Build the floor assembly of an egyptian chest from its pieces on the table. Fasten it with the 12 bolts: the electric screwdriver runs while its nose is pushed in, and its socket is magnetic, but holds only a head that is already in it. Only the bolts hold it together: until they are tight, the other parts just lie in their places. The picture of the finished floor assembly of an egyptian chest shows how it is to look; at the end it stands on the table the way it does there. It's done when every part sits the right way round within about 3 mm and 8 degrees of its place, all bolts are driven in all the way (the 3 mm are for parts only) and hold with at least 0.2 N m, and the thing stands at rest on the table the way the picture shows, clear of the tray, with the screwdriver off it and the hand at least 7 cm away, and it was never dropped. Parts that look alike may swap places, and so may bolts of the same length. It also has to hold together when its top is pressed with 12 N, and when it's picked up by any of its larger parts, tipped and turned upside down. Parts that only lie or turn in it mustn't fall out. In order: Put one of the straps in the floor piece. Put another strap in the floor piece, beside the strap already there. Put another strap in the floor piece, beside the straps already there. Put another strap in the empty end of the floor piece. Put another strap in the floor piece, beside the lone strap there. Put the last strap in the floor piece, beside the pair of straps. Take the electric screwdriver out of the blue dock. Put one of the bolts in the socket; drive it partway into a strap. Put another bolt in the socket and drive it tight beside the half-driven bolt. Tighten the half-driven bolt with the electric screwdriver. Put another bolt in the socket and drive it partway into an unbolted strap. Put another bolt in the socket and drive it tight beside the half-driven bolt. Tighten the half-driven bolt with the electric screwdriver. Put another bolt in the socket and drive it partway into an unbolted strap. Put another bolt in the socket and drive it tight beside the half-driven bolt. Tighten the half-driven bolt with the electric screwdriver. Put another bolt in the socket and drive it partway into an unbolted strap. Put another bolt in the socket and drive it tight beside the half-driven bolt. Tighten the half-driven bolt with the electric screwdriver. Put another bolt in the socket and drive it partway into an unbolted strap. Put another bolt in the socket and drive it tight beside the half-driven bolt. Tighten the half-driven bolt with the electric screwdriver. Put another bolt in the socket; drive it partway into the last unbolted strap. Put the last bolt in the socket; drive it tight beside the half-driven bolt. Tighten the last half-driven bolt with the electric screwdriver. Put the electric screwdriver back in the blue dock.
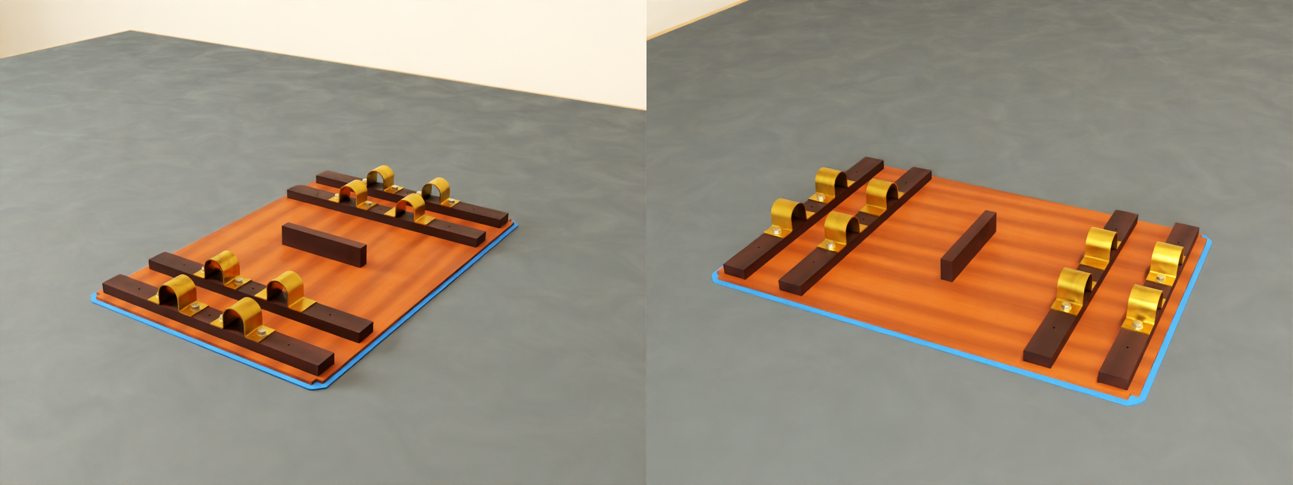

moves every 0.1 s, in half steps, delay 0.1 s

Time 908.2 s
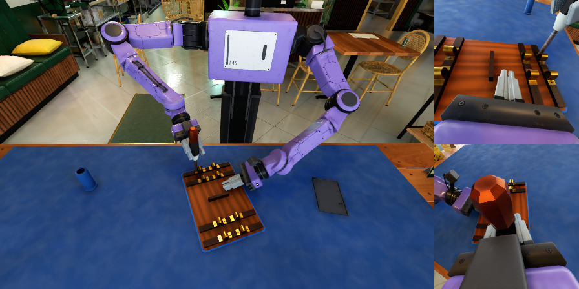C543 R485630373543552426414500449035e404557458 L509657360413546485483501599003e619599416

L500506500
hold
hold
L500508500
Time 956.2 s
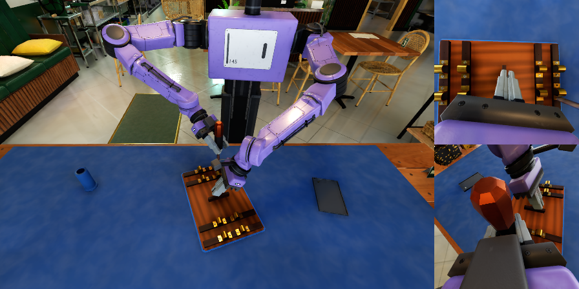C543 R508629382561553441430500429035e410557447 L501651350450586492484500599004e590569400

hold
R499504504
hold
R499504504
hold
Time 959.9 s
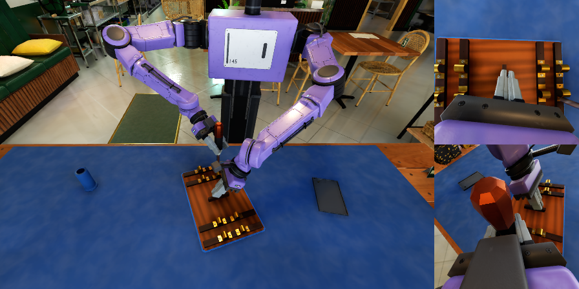C543 R508631382561553441430500429035e410558447 L501654350450586492484500599004e589571401

R499500499
R499498499 L500510500
hold
hold
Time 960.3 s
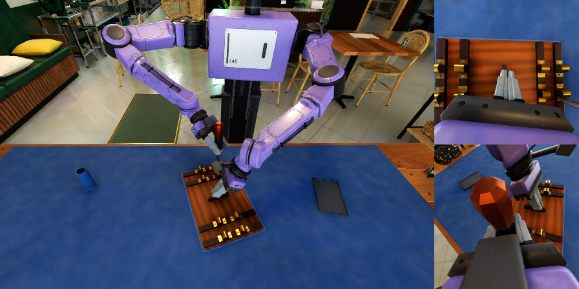C543 R508630382561553441430500429035e410557447 L501654350449586492484500599004e589571401

hold
hold
hold
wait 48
R499500499
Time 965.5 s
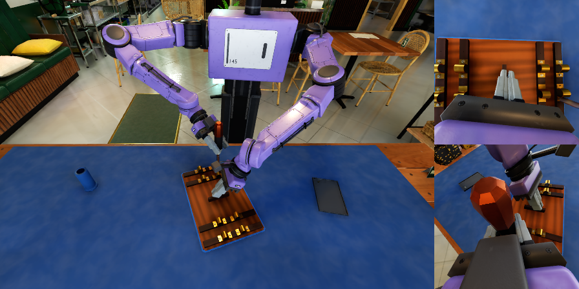C543 R508630382561553441430500429035e410557447 L501654350450586492484500599004e589571401

R499494499
R499486499e499490504
R499474499
R499460499
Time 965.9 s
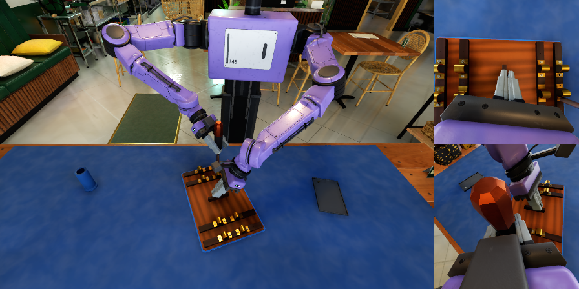C543 R507628382561553441430501429035e409556447 L501654350450586492484500599004e590571401

R500450497
R500438497
R501428496500502500500
R506424494501504501500e507438507 L503504500
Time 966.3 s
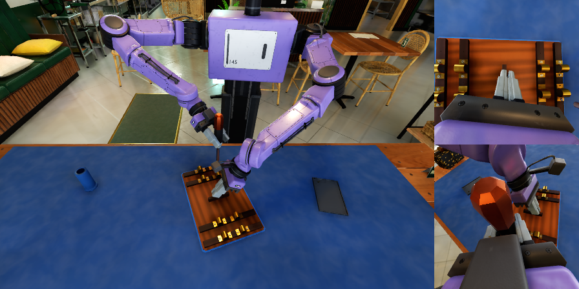C543 R507618382561553441430500429035e409548449 L501654350450586492484500599004e590571401

R513430487503510503500 L510492501
R523444480504516501500 L517476503
R536462473506524503500 L527456504501498499500
R544476471504530504500 L540446509504494499506
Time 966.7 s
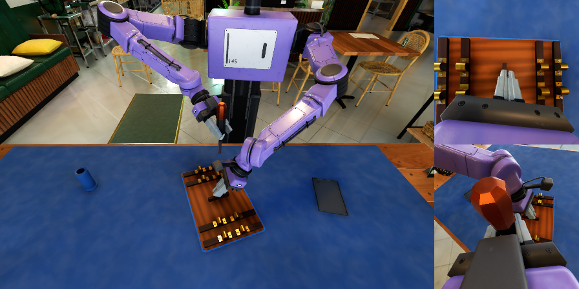C543 R510608379555555437424501435035e413538446 L503651351450586492484500599004e593568400

R550486465504534504500 L554450515511486497500
R550490462501536504500 L573464520521476496500
R550490459499536501500 L595480525533464493500
R550488462497536500500 L614494531540454489500
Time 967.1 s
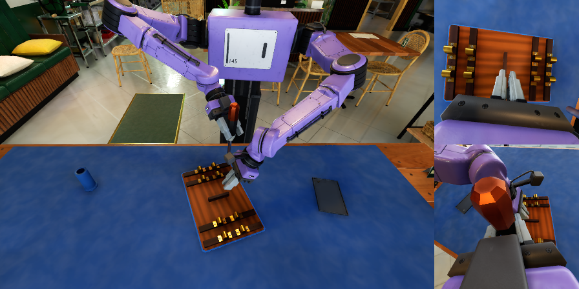C543 R518606372540558428412500452034e427533432 L515644354453588494471491595009e604560400

R551490464497536500500 L627500535545446486500
R550490465496536499500 L633504535548442483500
R548490466494534500500e594498450 L634506534548438481500
R541492473493530499500 L635508532548436478500
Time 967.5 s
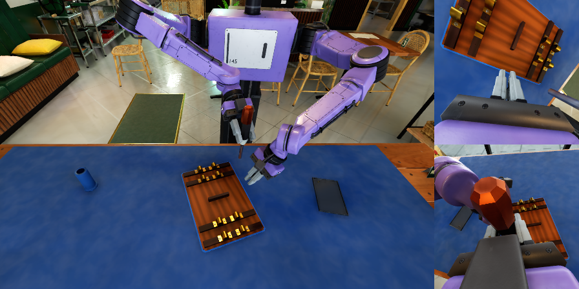C543 R527605366524556421404500471035e443531422 L536644360460592504441471576009e618556403

R531492480494522497500 L635510535547436476500
R521494487496514499500 L635508538544436474500
L634506539543436472500
L634506539540436469500
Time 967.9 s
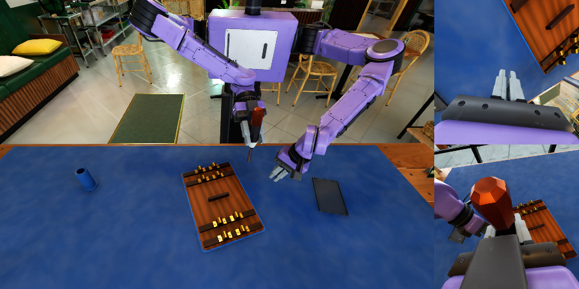C543 R531604363516554417402500481035e452531419 L559645366470594515414466539009e629552408

L634506539538434468500
L637506539537434466500
L638502538536436465500
L635504535533440465500
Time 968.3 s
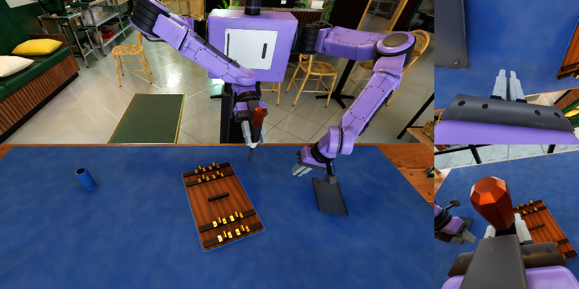C543 R531604363515554417402500482035e452531419 L582646373479594526402479497009e638549413

L620508531527446465500e524484521
L593520523520456472500
L556532515513472482500
L530538507507486490500
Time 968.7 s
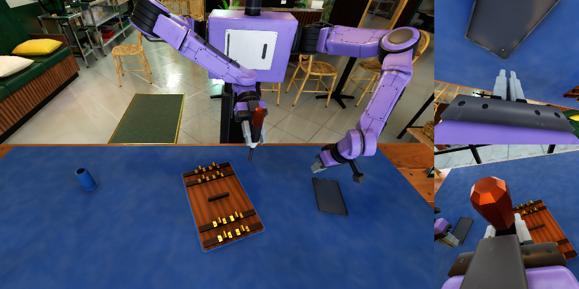C543 R531604363515554417402500482035e452531419 L598648378486593533405497469009e641548416

L511536503
L504526501
hold
hold
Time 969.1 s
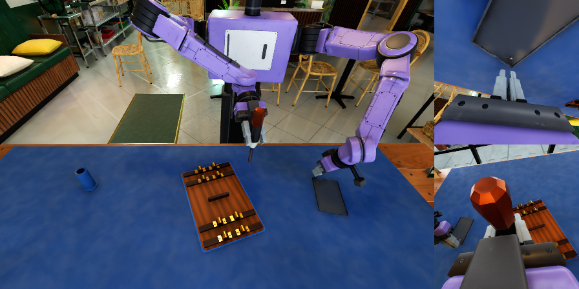C543 R531604363515554417402500482035e452531419 L600653378487593535406499467009e640550415

hold
hold
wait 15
L500500500500500500491
L500502497
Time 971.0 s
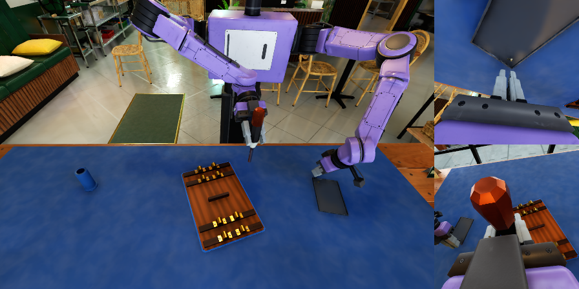C543 R531604363516554417402500482035e452531419 L600653378487593535406499467000e640551415

L501506493
L501508490
L502508487
L500508489500498500500
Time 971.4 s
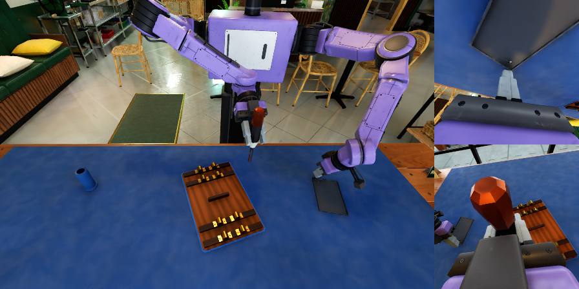C543 R531604363516554417402500482035e452531419 L600655376487593535406499467000e639552414

L500510494
L500512497
L500512500
L500508500
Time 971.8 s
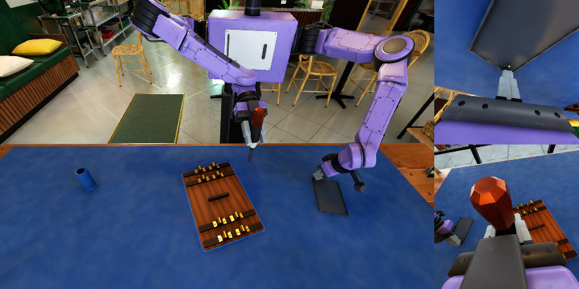C543 R531604363516554417402500482035e452531419 L600656375487593535406500466000e638553413

L501504499
L503502494
L504500493
L503500492
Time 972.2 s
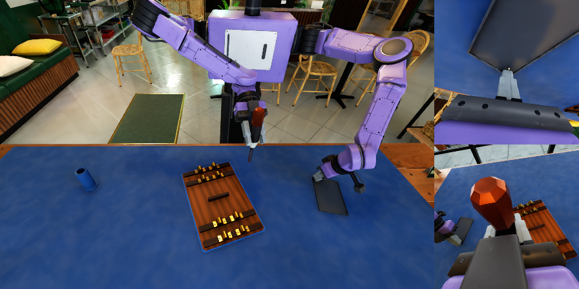C543 R531604363516554417402500482035e452531419 L600657375487593535406500466000e637554413

L503500492
L503500492
L503500492
L503500492
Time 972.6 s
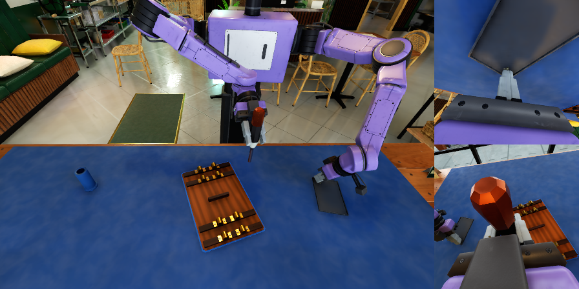C543 R531604363516554417402500482035e452531419 L601657373487593535406499466000e637554412

L503500492
L503500492
hold
hold
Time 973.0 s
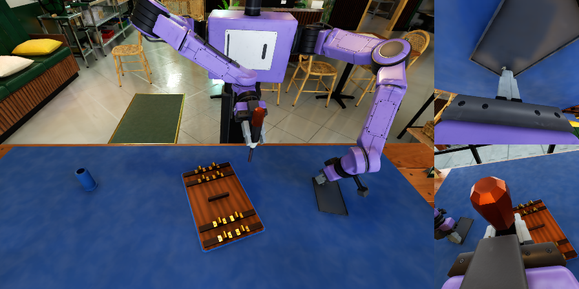C543 R531604363516554417402500482035e452531419 L601657372487593535406499466000e636555412

hold
hold
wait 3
L500496503
L499490504
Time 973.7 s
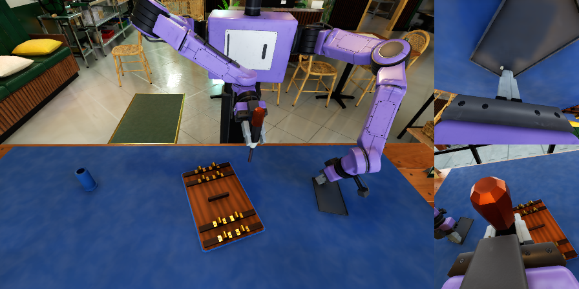C543 R531604363516554417402500482035e452531419 L601657372487593535406499466000e636555412

L499484507499500499514
L497478508493500496510
L496474513485500493500
L493476515475500491500
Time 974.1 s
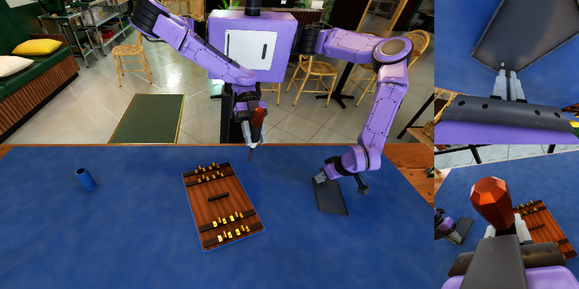C543 R531604363516554417402500482035e452531419 L601655372488593534406500466010e637553413

L493478515468500490500
L493478515466500488500
L494480514470500490500
L494484514476500493500
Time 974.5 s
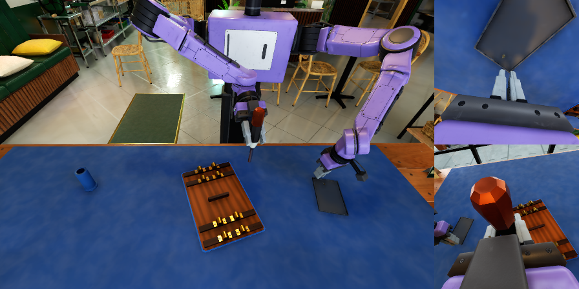C543 R531604363516554417402500481035e452531419 L600651375495599515406500466010e644545419

L496490510484500496500
L497496506492500497500
hold
L500500500
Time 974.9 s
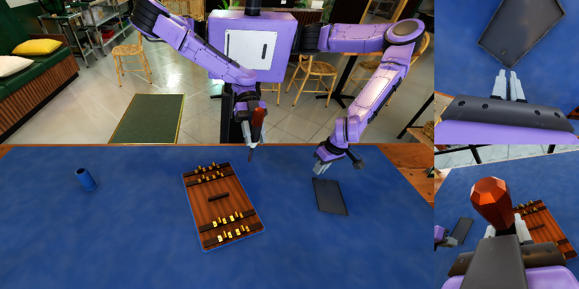C543 R531604363516554417402500482035e452531419 L599650376497600506406500466010e646543421

hold
hold
hold
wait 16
L506502500506506500500
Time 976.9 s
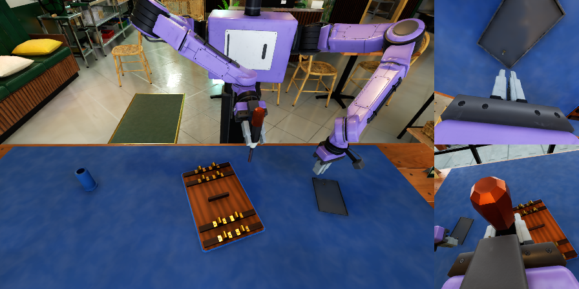C543 R531604363516554417402500482035e452531419 L600650376498600506406500466010e645543421

L518510496517522503500
L527520493527534504500
L530528490530536507500
R500498500 L524530493524528507500
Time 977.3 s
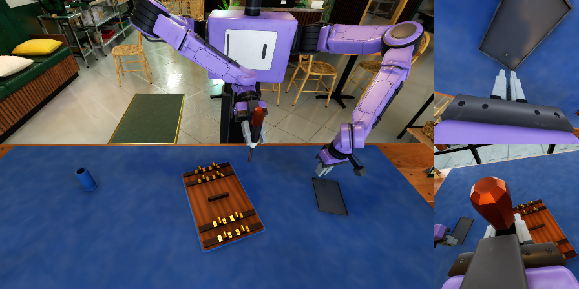C543 R531604363515554417402500482035e452531419 L603652375497598519402501481010e642546418

L514520497514516506500
L506508500506508503500
hold
hold
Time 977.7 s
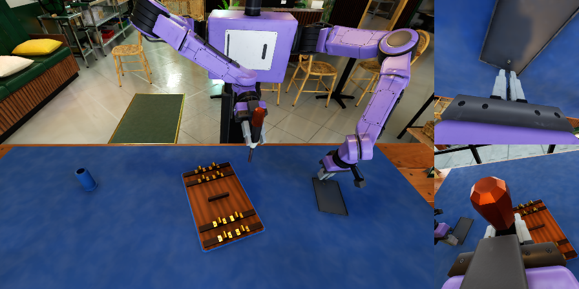C543 R531604363516554417402500481035e452531419 L605655375496597525401499489010e641548416

hold
hold
hold
hold
hold
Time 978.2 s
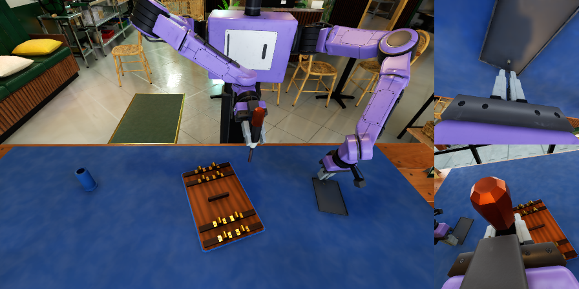C543 R531604363516554417402500482035e452531419 L605655375497597525401499489010e641548416

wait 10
L500500500
L501500496
L503502492500502500500
L503502489
L503504489
L501506493500502500500
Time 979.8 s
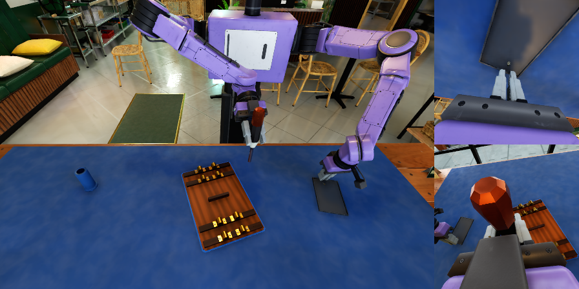C543 R531604363516554417402500482035e452531419 L606655374497597525401499489010e640549415

L501510496
L500510497
L501508499
L500508500
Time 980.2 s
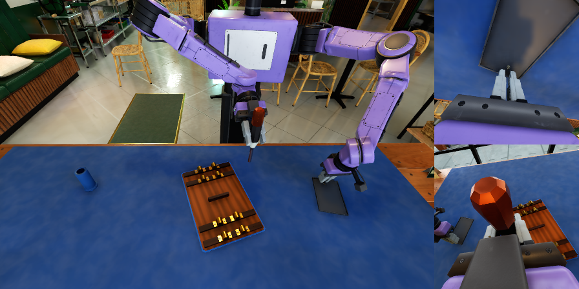C543 R531604363516554417402500482035e452531419 L606657373497597525400499490010e639550414

L499508501
hold
hold
hold
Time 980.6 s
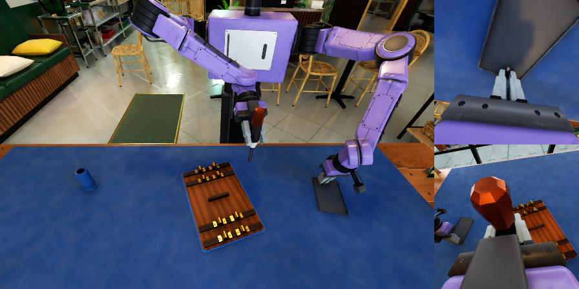C543 R531604363516554417402500482035e452531419 L606658373497597525400499490010e639551414

L500498500499500499497
hold
hold
hold
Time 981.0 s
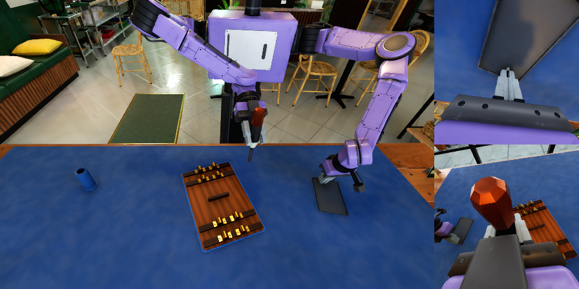C543 R531604363516554417402500482035e452531419 L606658373498597525400500490004e639551414

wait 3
L501500499
hold
L501500496
L501500496
L501500496
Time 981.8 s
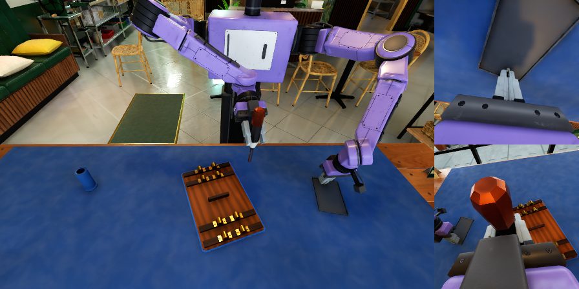C543 R531604363516554417402500482035e452531419 L606658372498597525400500490004e638551414

L500500497
L499502499
L499502499
L500504500
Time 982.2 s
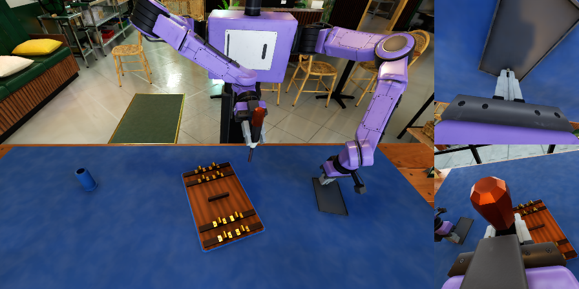C543 R531604363516554417402500482035e452531419 L606658371498597525400500490004e638551413

L500506500
L500500500
hold
hold
